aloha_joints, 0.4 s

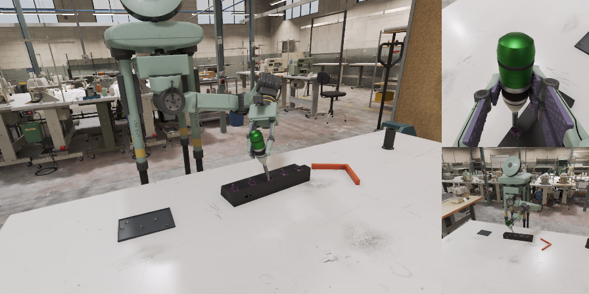R joints -97 79 73 119 75 64 30, 689 150 173, 57 -49 -66, -72 -68 -12, 37. Torso joints 614. Base. Camera 1264 -205 429, -87 36 -34, 40 92 -6
[-1.686, 1.382, 1.278, 2.081, 1.316, 1.114, 0.522, 0.31, 0.614, 0.000, 0.000, 0.000]

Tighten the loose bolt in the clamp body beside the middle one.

[-1.718, 1.326, 1.226, 2.023, 1.223, 1.139, 0.607, 0.17, 0.614, 0.000, 0.000, 0.000]
